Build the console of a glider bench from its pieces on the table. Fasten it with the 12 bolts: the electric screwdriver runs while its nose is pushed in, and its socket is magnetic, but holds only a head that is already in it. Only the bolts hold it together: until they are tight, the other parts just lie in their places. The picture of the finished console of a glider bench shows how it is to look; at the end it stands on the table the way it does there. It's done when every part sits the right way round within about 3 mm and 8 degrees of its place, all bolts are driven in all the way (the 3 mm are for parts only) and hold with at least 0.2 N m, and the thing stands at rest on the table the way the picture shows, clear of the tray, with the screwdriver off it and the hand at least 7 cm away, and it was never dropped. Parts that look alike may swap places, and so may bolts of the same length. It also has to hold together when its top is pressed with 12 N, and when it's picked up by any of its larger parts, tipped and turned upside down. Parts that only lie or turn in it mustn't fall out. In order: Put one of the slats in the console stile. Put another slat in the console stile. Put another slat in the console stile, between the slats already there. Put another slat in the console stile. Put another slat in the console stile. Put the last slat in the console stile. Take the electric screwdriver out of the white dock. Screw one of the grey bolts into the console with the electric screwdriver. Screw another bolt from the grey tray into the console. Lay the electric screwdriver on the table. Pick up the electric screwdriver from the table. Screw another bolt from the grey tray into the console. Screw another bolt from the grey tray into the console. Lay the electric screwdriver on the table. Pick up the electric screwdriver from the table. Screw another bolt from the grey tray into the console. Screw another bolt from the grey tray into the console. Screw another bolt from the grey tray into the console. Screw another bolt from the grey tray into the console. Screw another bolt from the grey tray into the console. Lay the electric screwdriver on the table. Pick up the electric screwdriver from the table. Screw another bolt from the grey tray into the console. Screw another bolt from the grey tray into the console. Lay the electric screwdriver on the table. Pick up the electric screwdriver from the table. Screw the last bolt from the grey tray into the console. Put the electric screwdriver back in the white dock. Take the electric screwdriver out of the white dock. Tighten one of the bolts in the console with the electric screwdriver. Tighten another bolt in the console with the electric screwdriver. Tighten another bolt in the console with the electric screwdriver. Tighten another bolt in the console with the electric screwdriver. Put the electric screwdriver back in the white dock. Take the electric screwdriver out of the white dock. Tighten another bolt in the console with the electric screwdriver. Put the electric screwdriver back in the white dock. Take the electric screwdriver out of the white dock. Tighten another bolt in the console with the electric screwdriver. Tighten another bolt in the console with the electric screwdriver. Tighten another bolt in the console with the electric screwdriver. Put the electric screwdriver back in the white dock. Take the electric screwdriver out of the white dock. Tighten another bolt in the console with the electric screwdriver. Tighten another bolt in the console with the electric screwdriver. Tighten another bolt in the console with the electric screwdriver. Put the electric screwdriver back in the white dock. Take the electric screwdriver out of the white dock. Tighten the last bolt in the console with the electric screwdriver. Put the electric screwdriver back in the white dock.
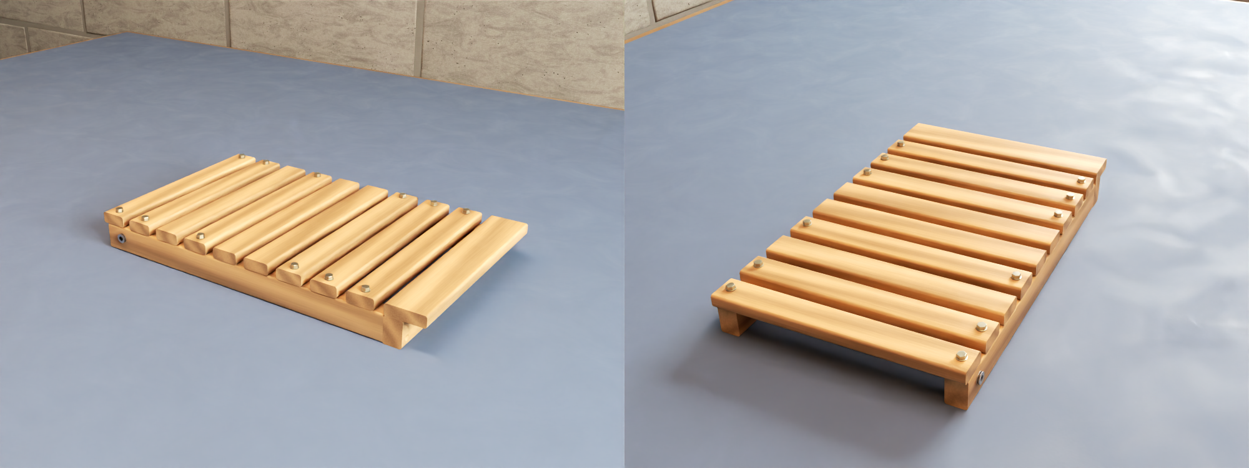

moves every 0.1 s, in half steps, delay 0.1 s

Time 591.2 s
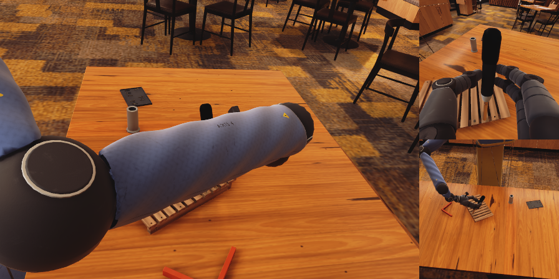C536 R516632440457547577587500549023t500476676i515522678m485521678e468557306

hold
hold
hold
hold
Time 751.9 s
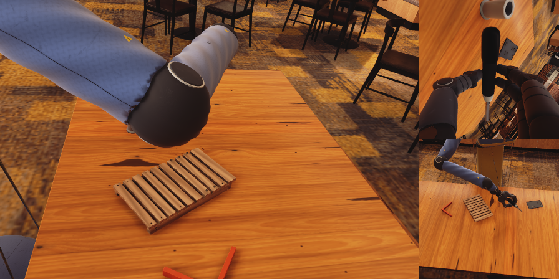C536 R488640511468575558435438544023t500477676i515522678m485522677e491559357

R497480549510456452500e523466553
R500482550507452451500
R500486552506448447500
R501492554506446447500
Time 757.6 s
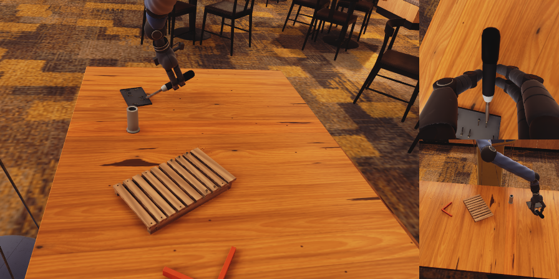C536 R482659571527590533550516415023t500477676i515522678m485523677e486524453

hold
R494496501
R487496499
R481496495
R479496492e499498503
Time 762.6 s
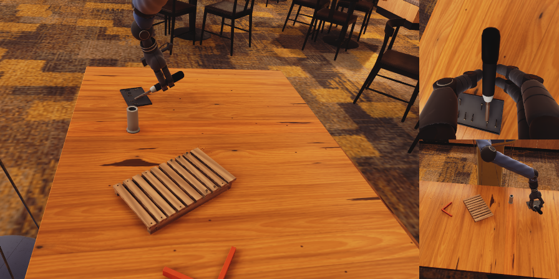C536 R471659567527590533550516415023t500477676i515522678m485523677e486523453

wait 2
R493496499
R487496495
R486498493
R489498494500502500500
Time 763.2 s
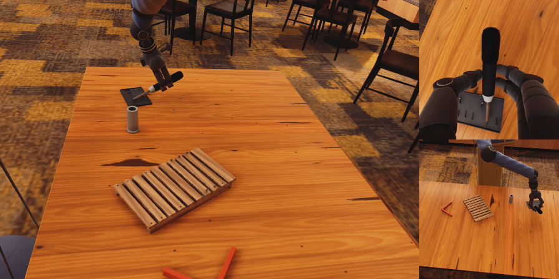C536 R469659566527590533550516415023t500477676i515522678m485523677e486524453

R490500496
R492500497
R495500498
R496498500
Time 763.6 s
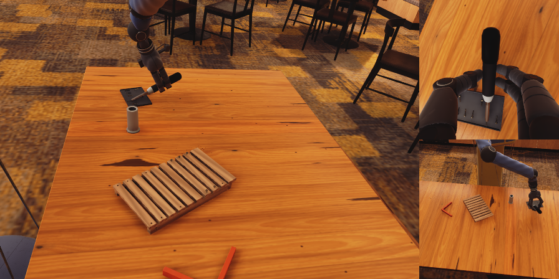C536 R468660565528590533549516414023t500477676i515522678m485523677e486524453

R496496500
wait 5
R496496500
hold
hold
R496496500
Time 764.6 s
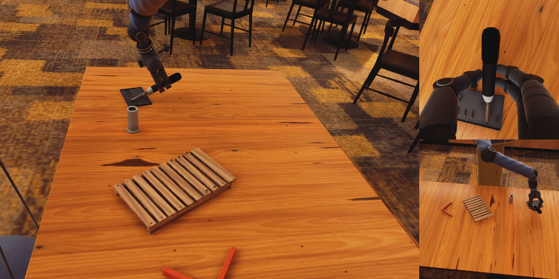C536 R468660565528590533549516414023t500477676i515522678m485523677e486524453

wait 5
R498496501
R504494505
R515492509504498500500
R524488511510496502500
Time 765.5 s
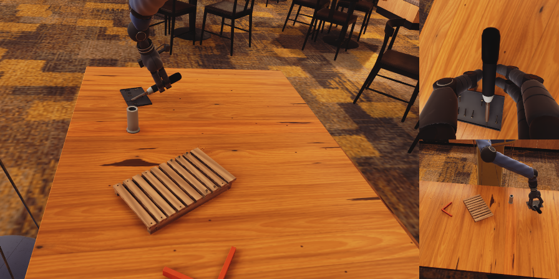C536 R468660566527590533549516414023t500477676i515522678m485523677e486524453

R525488509511494506500
R519488505514494507500
R510492502510496504500
hold
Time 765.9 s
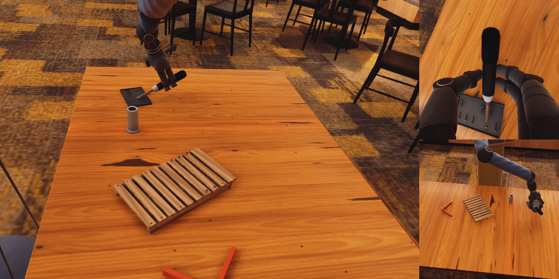C536 R473658568523588541551525418023t500477676i515522678m485523677e490524446

Ri500481492
hold
hold
hold
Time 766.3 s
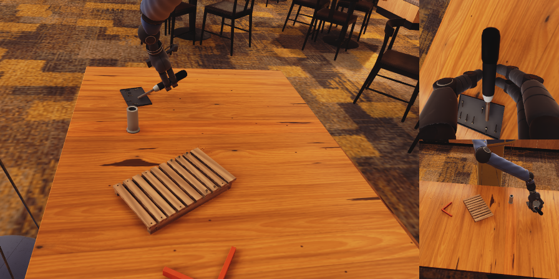C536 R474658568522588543552527419023t500477676i515522678m485523677e491524444

hold
hold
hold
hold
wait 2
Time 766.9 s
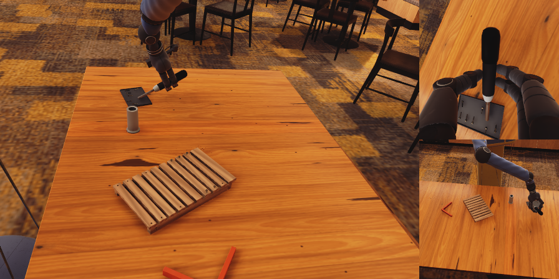C536 R474658568522588543552527419023t500477676i515522678m485523677e491524444

hold
hold
hold
hold
Ri500481493
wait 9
R496494500
R488494497498498501500
R479494492499498503500
R476498490
R479504492
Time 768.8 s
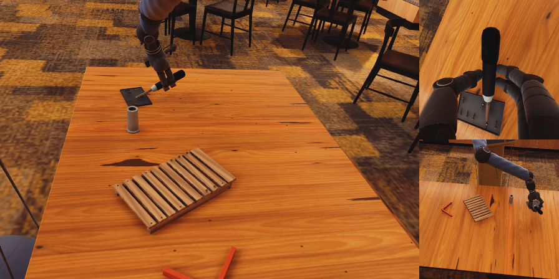C536 R471657567521588543552527419023t500477676i515522678m485523677e491524444

R487504495
hold
R498496501
hold
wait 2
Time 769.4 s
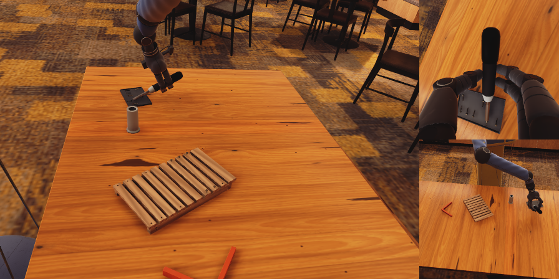C536 R469659566520588543552527419023t500477676i515522678m485523677e491525443

R496496500
R490496498
R490498496
R492502497
hold
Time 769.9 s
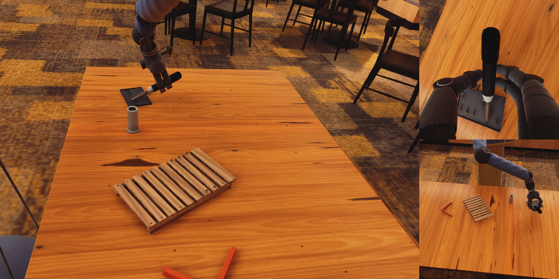C536 R468659565520588543552527419023t500477676i515522678m485523677e491526443

R496498500
R496496500
hold
R496496500
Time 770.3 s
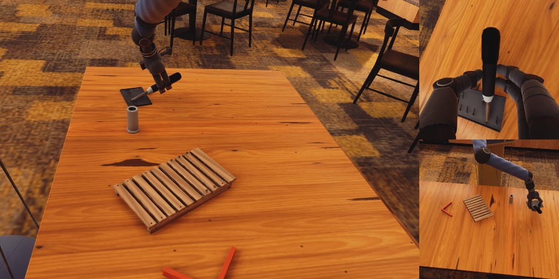C536 R468660565520588543552527419023t500477676i515522678m485523677e491526443

hold
hold
hold
R498496501
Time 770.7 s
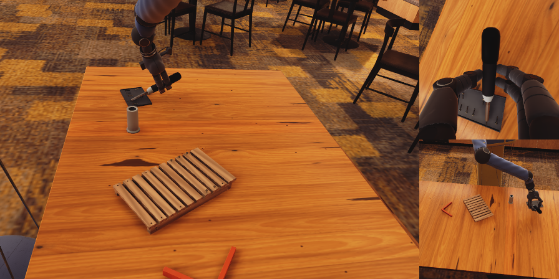C536 R468660565521588543552527419023t500477676i515522678m485523677e491526443

R503494503
R509492507
R522490510505496502500
R526490511511494506500
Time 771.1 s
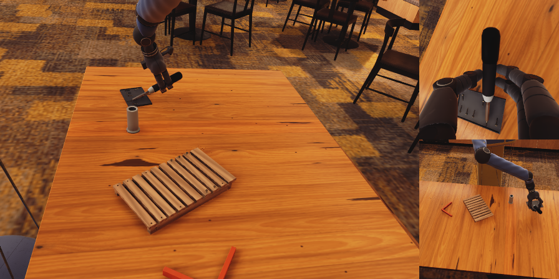C536 R471659567519588544553528420023t500477676i515522678m485523677e491526442

R522488506514494507500
R512488503513494505500
R505492502
hold
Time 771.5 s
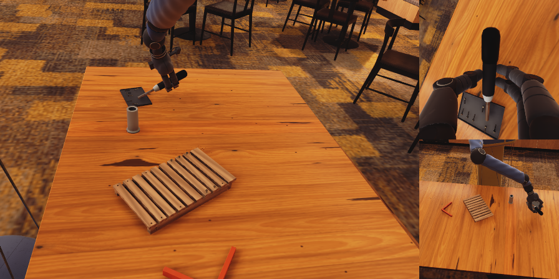C536 R474658568514585551554536424023t500477676i515522678m485523677e494526436

hold
hold
hold
hold
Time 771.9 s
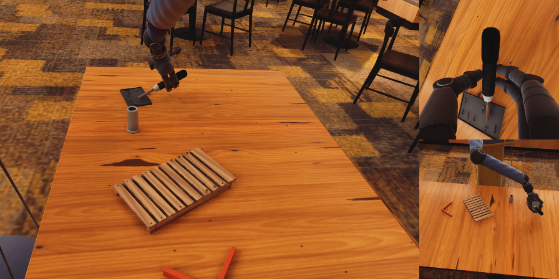C536 R474658568514585551555537425023t500477676i515522678m485523677e494527435

hold
hold
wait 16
R492494497
R482494493
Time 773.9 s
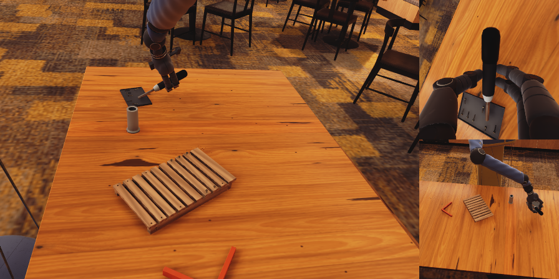C536 R474658568514584552555537425023t500477676i515522678m485523677e494527435

R475496491e499500503
R476502490
R482506493
hold
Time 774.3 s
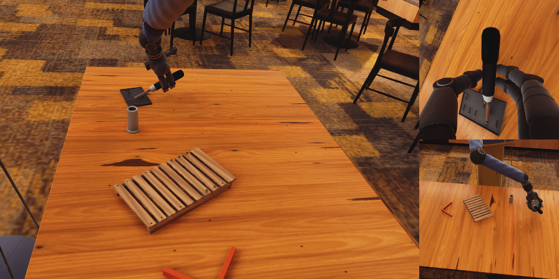C536 R470658566514584552555537425023t500477676i515522678m485523677e494526435

hold
hold
hold
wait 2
R493496499
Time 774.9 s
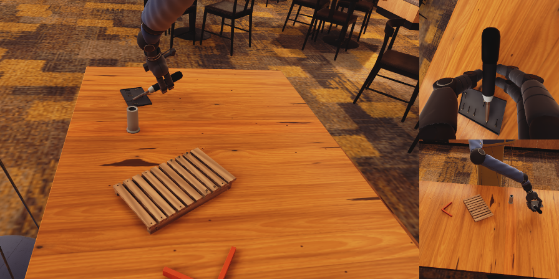C536 R469659566514584552555537425023t500477676i515522678m485523677e494527435

R490496498
R492500497
R495502498
R495500498
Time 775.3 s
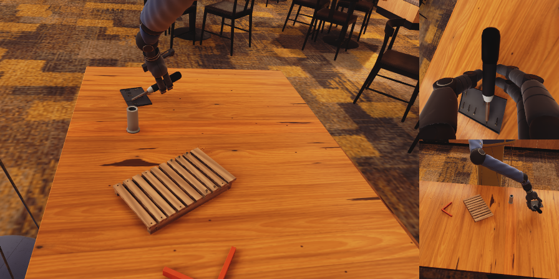C536 R468659565514585552555537425023t500477676i515522678m485523677e494527435

hold
R496496500
hold
hold
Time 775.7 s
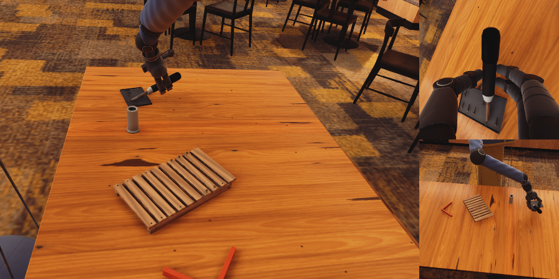C536 R468660565514584552554537425023t500477676i515522678m485523677e494528435

hold
hold
hold
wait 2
R496496500
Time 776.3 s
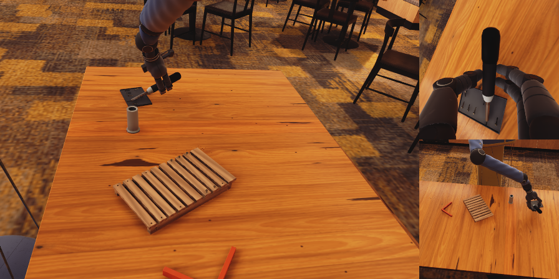C536 R468660565514585552555537425023t500477676i515522678m485523677e494528435

hold
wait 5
R503496501
R509494505501500502500
R519490509505498502500
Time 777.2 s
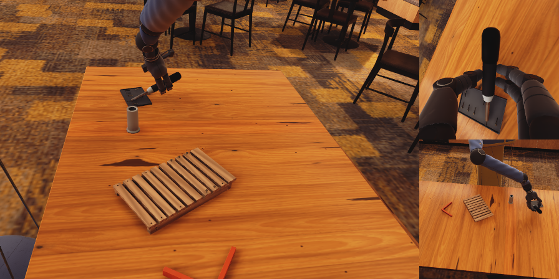C536 R469659566514584552554537425023t500477676i515522678m485523677e494528435

R526490511510496504500
R523490508514494507500
R514490507511494506500
R506490504508496503500
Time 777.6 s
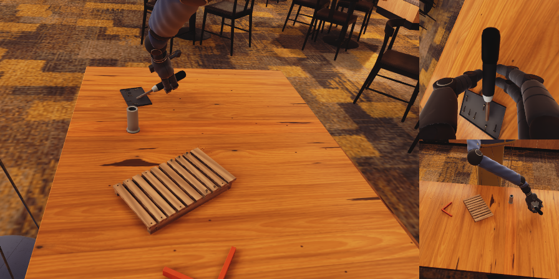C536 R474658568508581558555545430023t500477676i515522678m485523677e496529429

hold
R498496501
hold
hold
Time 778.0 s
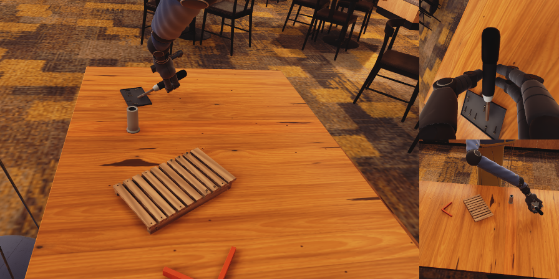C536 R474658568507580560556546431023t500477676i515522678m485523677e496529428

hold
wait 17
R495496498
R488494492500502500500
R479494487
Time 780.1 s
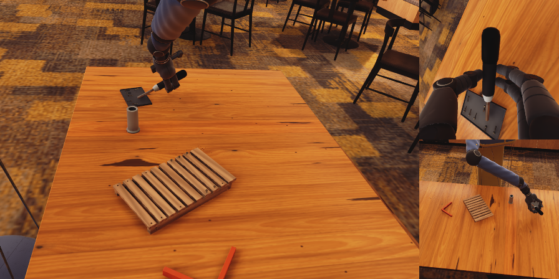C536 R474658568508580560556547431023t500477676i515522678m485523677e497530428

R476498489
R479504492
R490504496
R495500498
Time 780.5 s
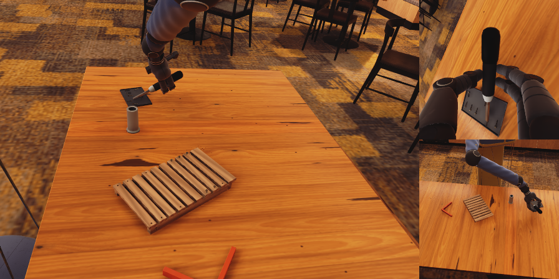C536 R470659565508580560555547431023t500477676i515522678m485523677e497531427

hold
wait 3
R496496500
R492496497
R490498496
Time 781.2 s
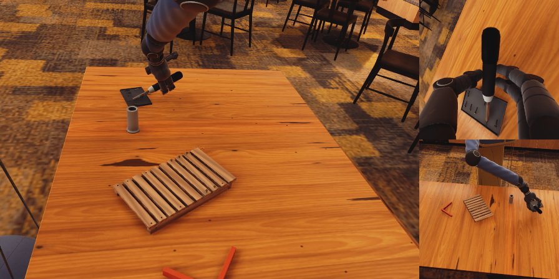C536 R470659565508580560555547431023t500477676i515522678m485523677e497531426

R492502497
hold
R496498500
hold
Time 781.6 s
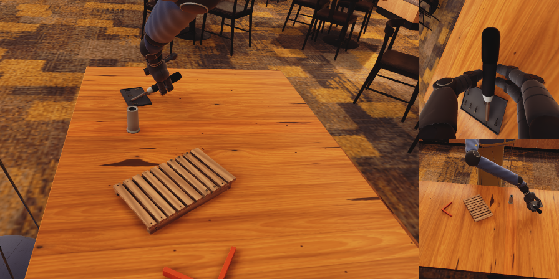C536 R468659565508580560555547431023t500477676i515522678m485523677e497531426

R496496500
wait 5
R496498500
hold
hold
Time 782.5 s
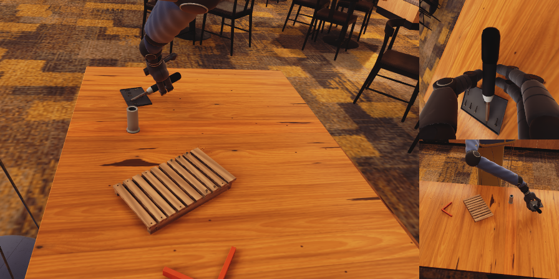C536 R468660565508580560555547431023t500477676i515522678m485523677e497531426

R495496498
hold
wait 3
R501496502
R506494504
